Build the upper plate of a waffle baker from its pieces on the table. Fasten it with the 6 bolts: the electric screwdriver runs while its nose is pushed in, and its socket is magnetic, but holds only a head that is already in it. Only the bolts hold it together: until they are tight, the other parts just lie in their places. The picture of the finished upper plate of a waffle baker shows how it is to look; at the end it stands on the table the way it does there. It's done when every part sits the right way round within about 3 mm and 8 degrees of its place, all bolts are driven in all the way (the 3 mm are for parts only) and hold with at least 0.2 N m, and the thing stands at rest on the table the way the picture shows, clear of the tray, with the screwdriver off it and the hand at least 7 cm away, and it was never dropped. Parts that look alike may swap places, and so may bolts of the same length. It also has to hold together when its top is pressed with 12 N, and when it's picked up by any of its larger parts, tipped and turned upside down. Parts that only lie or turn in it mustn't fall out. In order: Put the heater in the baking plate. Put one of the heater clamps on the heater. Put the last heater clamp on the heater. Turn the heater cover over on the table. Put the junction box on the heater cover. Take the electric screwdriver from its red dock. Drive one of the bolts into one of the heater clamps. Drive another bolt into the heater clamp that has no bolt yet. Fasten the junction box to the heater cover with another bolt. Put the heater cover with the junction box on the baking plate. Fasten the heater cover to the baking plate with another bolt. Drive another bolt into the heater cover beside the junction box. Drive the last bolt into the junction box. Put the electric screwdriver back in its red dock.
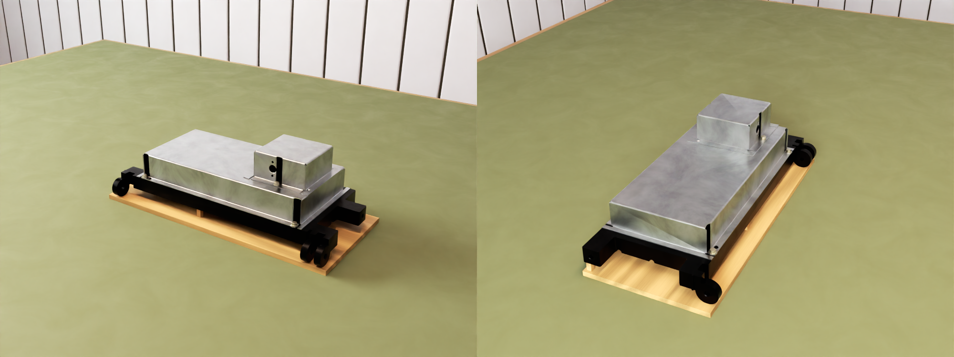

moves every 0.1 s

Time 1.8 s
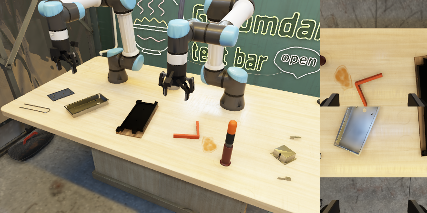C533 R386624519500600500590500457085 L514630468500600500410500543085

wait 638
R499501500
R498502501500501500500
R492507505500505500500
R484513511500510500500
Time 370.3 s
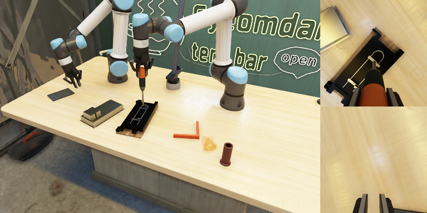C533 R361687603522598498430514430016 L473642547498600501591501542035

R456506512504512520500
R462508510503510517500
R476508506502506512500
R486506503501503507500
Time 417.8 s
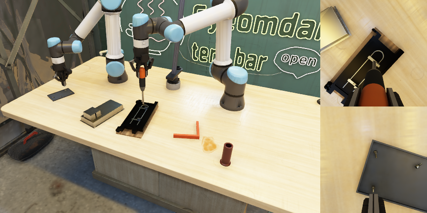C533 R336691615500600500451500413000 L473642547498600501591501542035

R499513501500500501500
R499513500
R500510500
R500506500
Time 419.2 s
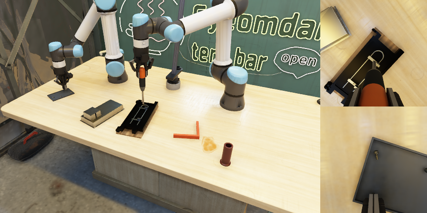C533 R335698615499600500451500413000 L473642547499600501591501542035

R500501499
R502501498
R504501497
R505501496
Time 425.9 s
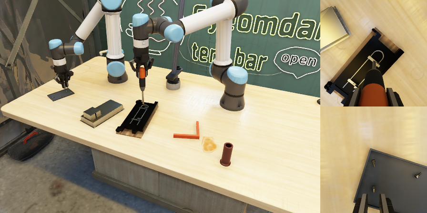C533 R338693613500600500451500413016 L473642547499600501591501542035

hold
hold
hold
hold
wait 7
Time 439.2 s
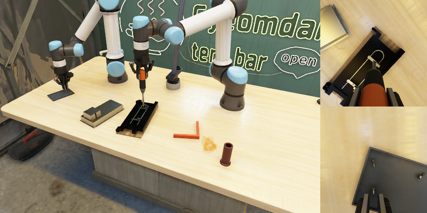C533 R337696613500600500451500413011 L473645546498600501591501542035

R499511502 L499508499
R500507501 L499502500
R500505500
hold
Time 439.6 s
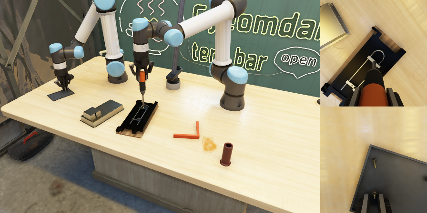C533 R337699613500600500451500413011 L473647546499600501591500542035

R500503499
hold
hold
R500502500500500500494
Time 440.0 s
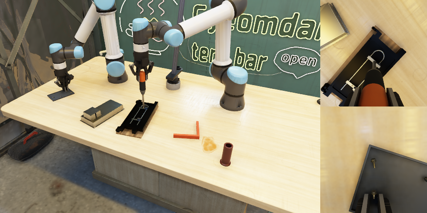C533 R337700613500600500451500413011 L473647546499600501591501542035

R500502500500500500494
R500502500500500500495
hold
hold
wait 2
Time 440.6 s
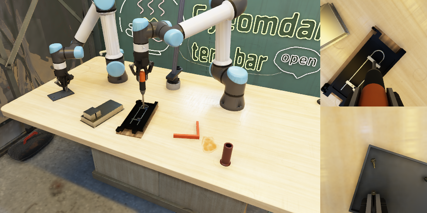C533 R337700613500600500451500413002 L473647546499600501591501542035

hold
hold
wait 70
L499500500
L499499500
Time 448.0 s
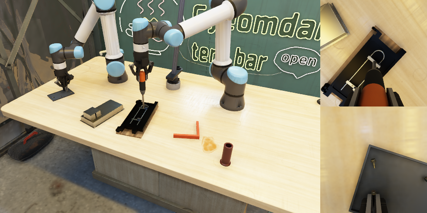C533 R337700613500600500451500413002 L473647546499600501591501542035

hold
hold
hold
L499499500
hold
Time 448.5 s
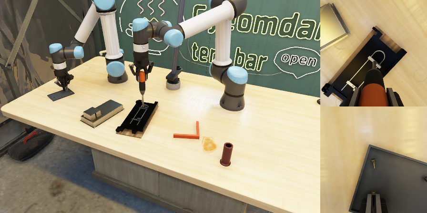C533 R337700613500600500451500413002 L473647546499600501591501542035

L500500500
hold
L500500500
L499500500
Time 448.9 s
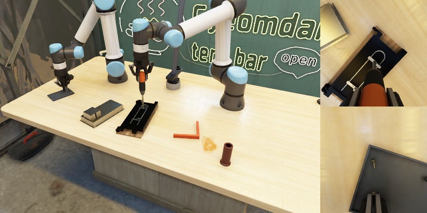C533 R337700613500600500451500413002 L473647546498600501591501542035

L499500499
L501500499
L502500500
L501500502
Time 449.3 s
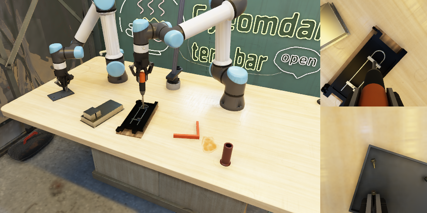C533 R337700613500600500451500413002 L473648546498600501591501542035

hold
L500500500
hold
hold
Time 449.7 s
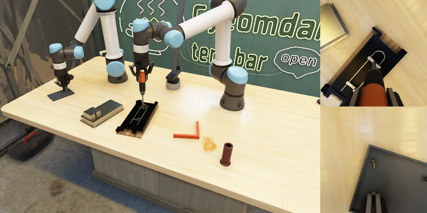C533 R337700613500600500451500413002 L473648546498600501591501542035

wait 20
L500499499
L501499499
L501499499
hold
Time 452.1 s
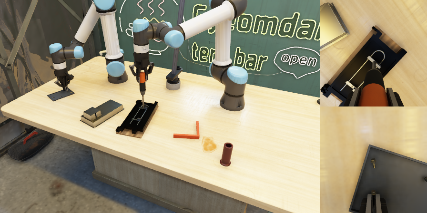C533 R337700613500600500451500413002 L473648546498600501591501542035

L500500501
L499500501
L498500499
L499500499
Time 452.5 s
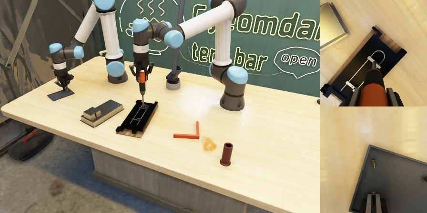C533 R337700613500600500451500413002 L473648546499600501591501542035

hold
L501500500
hold
hold
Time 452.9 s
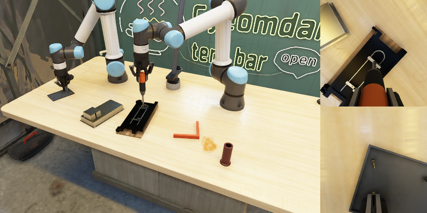C533 R337700613500600500451500413002 L473648546498600501591501542035

hold
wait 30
R499501500 L500501500
R500498500 L500503501
R501494500 L500505501
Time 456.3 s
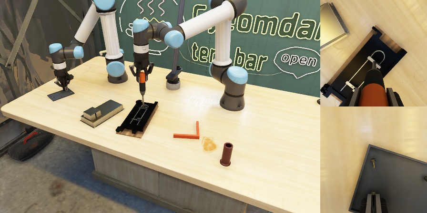C533 R337699613500600500451500413002 L473648546499600501591501542035

R506489499500499498500 L500505500
R513486496499498495500 L500505500
R521486494499497492500
R529489492499497489500 L500504500
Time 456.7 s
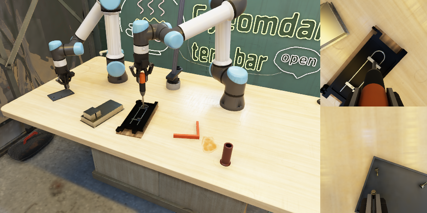C533 R341695612505600499453501412002 L473649546499600501591501542035

R534492491498496487500 L500504500
R537493491498496486500 L500505500
R539493490498496485500
R540495489497496484500
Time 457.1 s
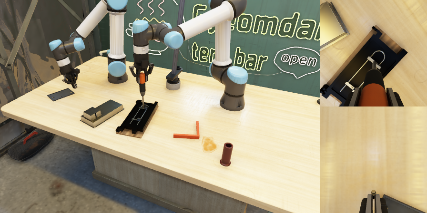C533 R358691608525597497460508409002 L473649546499600501591501542035

R541495489497495484500
R541493490497495484500
R540492489497496485500
R539494489496496485500
